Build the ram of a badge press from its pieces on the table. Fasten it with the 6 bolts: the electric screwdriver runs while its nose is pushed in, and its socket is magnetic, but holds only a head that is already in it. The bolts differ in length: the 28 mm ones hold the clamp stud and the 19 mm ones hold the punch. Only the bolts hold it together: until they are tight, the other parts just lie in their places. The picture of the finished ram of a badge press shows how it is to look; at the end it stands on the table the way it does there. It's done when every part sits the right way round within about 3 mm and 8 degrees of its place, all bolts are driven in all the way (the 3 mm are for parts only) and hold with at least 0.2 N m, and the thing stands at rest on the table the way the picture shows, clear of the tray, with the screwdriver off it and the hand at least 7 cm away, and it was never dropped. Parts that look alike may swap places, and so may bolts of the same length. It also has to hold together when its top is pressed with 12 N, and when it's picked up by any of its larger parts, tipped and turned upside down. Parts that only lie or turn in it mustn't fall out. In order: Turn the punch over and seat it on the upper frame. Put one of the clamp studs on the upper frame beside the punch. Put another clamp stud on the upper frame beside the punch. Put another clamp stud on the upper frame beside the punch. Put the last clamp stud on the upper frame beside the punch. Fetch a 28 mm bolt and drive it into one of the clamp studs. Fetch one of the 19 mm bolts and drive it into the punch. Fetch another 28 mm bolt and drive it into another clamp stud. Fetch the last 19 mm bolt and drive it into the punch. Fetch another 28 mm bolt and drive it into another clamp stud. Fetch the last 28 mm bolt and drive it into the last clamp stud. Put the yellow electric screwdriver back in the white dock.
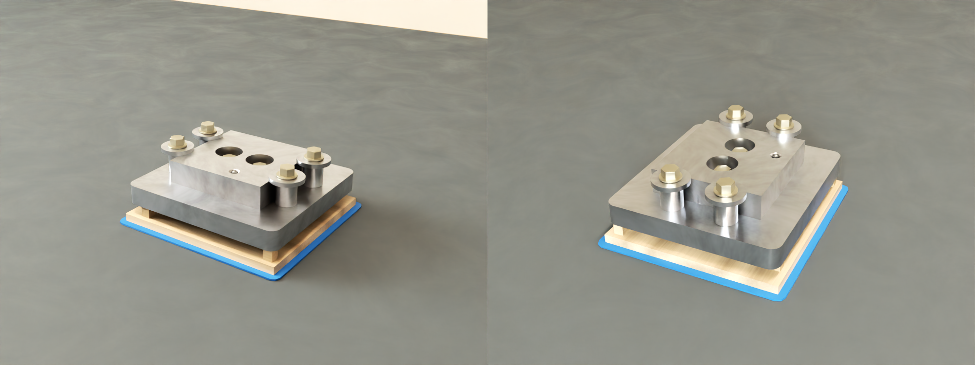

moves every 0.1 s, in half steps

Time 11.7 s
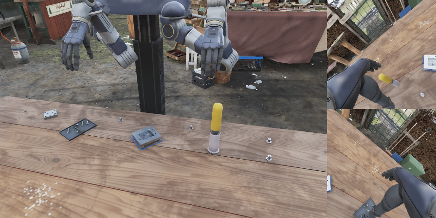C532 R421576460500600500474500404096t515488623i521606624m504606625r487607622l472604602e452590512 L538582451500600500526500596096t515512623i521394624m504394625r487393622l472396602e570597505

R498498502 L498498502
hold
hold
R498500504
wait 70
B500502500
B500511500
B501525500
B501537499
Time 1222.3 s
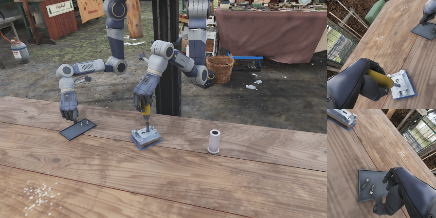C532 R389657479500600500525500403024t517520606i516574608m506544574r490540566l479539559e431619559 L478623449505600501571495570027t516476624i524433625m506434625r489457556l478458551e537616510

hold
hold
hold
hold
hold
hold
hold
hold
hold
hold
hold
Lm500511496
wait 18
R502502502
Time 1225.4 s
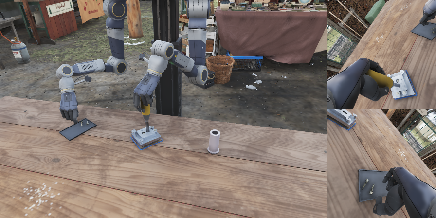C532 R389657479500600500525500403024t517520606i516574608m506544574r490540566l479539559e431619559 L478623449505600501571495570027t516476624i524433625m506434625r489457556l478458551e537616510

R506506503
R510512503 Lt502470490
R513520505
R513526507
R511526507
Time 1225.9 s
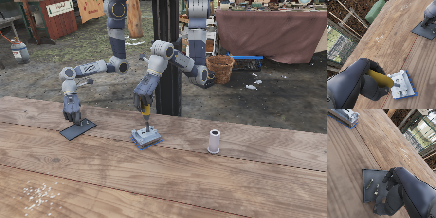C532 R391661480500600500525500403024t517520606i516574608m506544574r490540566l479539559e433620560 L478623449505600501571495570027t516476624i524433625m506434625r489457556l478458551e537616510

R507520505
R504512504
R502506502
hold
L500510502
Ri500499500
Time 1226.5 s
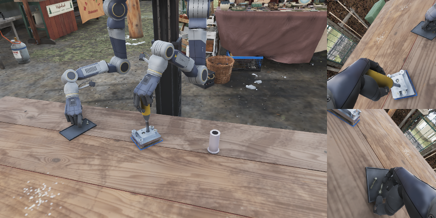C532 R392664481500600500525500403024t516520606i516574608m506544574r490540566l479539559e435620561 L478623449505600501571496570027t516476624i524433625m506434625r489457556l478458551e538616510

Rt500502500i500496499m500500498r500500498l500500499
Rm500500497r500500497l500500497 L502508502
Rt500503500m500500497
Rt500503500i500498499m500500497r500500497l500500497
Rt500503500m500500497r500500497
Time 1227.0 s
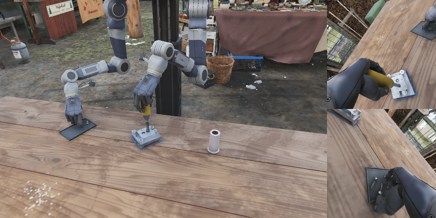C532 R392665481500600500525500403019t516523605i517569607m506544570r490540562l479539556e435620561 L478623449505600501571495570027t516476624i524433625m506434625r489457556l478458551e537616510

Ri500498500m500500497r500501498l500501498
Rt501502500m500500497r500501498
R500500500i500498500l500501499
Rt501502501i500498500r499501499
Ri500497500m500500499l500500499
Rt500502500
Rt500503500
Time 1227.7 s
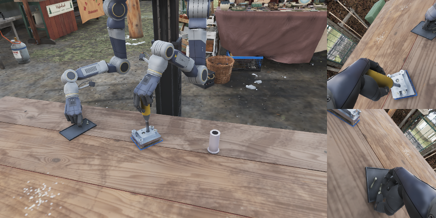C532 R392664481500600500525500403016t517525606i517568608m506544567r490541559l478541554e435620561 L478623449505600501571495570027t516476624i524433625m506434625r489457556l478458551e537616510

Ri501496499
hold
Rt500502500
Rt500502500i500499500
Rt500502500i500499500
